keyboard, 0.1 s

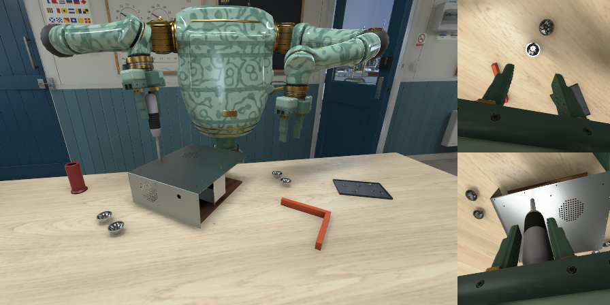R -227 111 625, 9 99 -5, 48 0 88, 37. L 189 189 644, -2 100 4, 81 0 58, 54. Base. Camera 364, 0 35 94, 100 1 0

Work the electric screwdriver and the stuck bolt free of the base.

R> a1 s1 q4 x1
